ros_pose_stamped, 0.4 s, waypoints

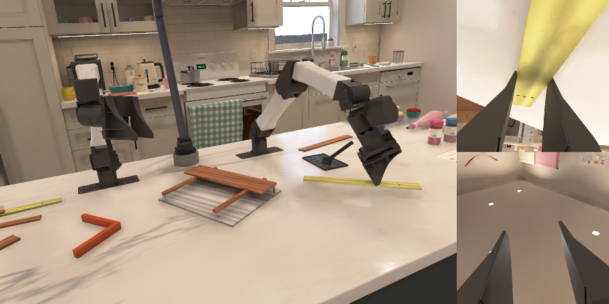R 422 -215 235, 80 60 1, -59 79 -17, 51. L 577 377 42, 33 37 -87, -77 64 -2, 31. Camera 1169 -317 412, -88 38 -30, 41 91 -7
right_pose: {position: {x: 0.4224, y: -0.2151, z: 0.2355}, orientation: {x: -0.281, y: 0.645, z: 0.167, w: 0.690}}
right_gripper: {position: 0.0507}
left_pose: {position: {x: 0.5772, y: 0.3766, z: 0.0417}, orientation: {x: -0.415, y: 0.873, z: 0.100, w: 0.236}}
left_gripper: {position: 0.0307}

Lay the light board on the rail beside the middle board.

right_pose: {position: {x: 0.3612, y: -0.0822, z: 0.2412}, orientation: {x: -0.408, y: 0.572, z: 0.300, w: 0.645}}
right_gripper: {position: 0.0506}
left_pose: {position: {x: 0.5260, y: 0.2632, z: 0.0912}, orientation: {x: -0.507, y: 0.849, z: -0.070, w: 0.130}}
left_gripper: {position: 0.0207}
